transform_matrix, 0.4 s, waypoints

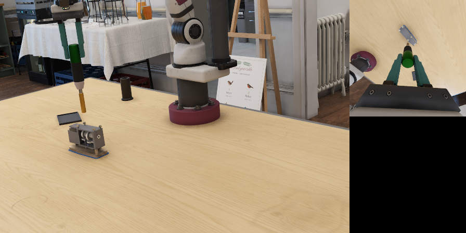R 381 -58 285, -1 -1 -100, 77 -64 0, 30. Camera 1064 1154 505, -62 -73 -30, -74 66 -9
matrix: 0.636 0.772 -0.008 0.381 0.772 -0.636 -0.006 -0.058 -0.010 -0.002 -1.000 0.285; gripper: 0.030

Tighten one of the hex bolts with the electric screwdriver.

matrix: 0.640 0.768 -0.002 0.389 0.768 -0.640 0.003 -0.049 0.001 -0.004 -1.000 0.265; gripper: 0.000
